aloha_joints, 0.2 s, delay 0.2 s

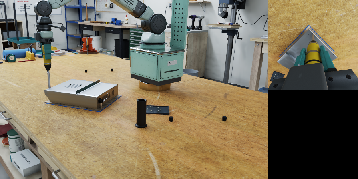R joints 12 52 3 65 -2 62 -5, 608 -141 993, 0 0 -100, -7 -100 0, 36. Camera 1094 1133 1217, -61 -74 -29, -78 63 1
[0.203, 0.915, 0.044, 1.138, -0.040, 1.086, -0.091, 0.39]

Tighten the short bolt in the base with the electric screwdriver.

[0.203, 0.912, 0.043, 1.141, -0.038, 1.081, -0.086, 0.28]
